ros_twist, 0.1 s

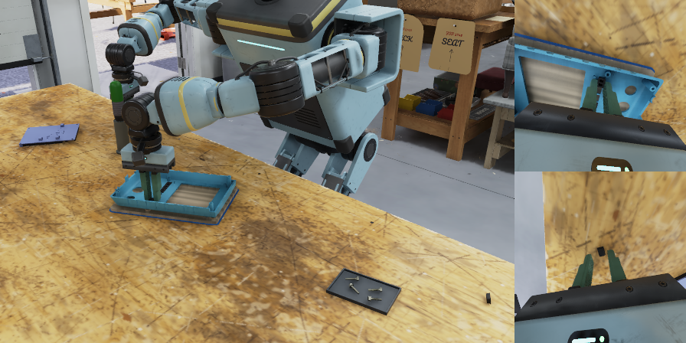R 289 -511 31, 0 0 -100, 88 48 0, 27. L 549 14 32, 0 0 -100, 52 -85 0, 12. Base. Camera 1108 933 597, -63 -64 -44, -71 71 -1

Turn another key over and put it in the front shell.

right_twist: {linear: {x: 0.000, y: 0.000, z: 0.000}, angular: {x: 0.00, y: 0.00, z: 0.00}}
right_gripper: {position: 0.027}
left_twist: {linear: {x: 0.000, y: -0.003, z: -0.016}, angular: {x: 0.00, y: 0.00, z: 0.00}}
left_gripper: {position: 0.000}
cmd_vel: {linear: {x: 0.000, y: 0.000}, angular: {z: 0.00}}
